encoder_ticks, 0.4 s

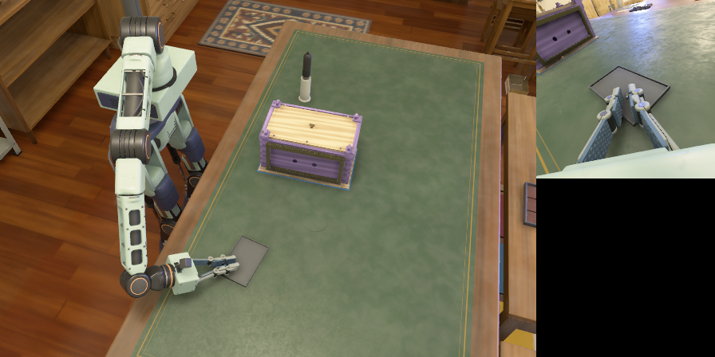R joints 70 100 -2 40 60 89 36, 415 -391 782, 67 64 -37, 69 -73 0, 13. Torso joints 449. Base. Camera 738 -1001 2000, -20 60 -77, 95 31 -1
2845,3180,2024,2502,2729,3058,2457,13,449,0,0,2048

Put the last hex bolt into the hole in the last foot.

2846,3185,2025,2495,2730,3059,2458,6,449,0,0,2048
